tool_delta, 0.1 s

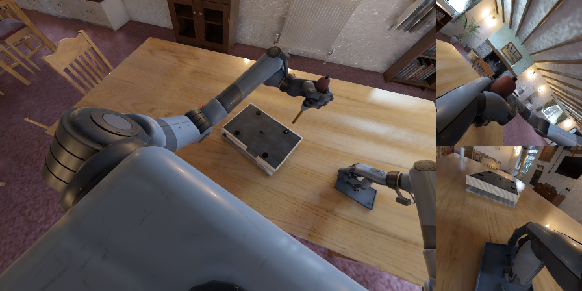R 552 649 167, -21 97 -11, -48 -1 87, 2, tips 18 33 107, 25 60 108, 6 44 75, -13 41 67. L 320 343 314, 9 -2 -100, -100 2 -9, 0, tips 38 -57 105, 24 -36 71, 6 -35 70, -12 -32 65. Base. Head 35 62. Camera 651, 0 88 47, 100 0 0

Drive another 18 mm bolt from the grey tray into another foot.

R500499502500500500502t499500502i500500502m500500500r500500500 L500500500500499500500t500497499i501490486m500492487r499490490 B500500500 E500500
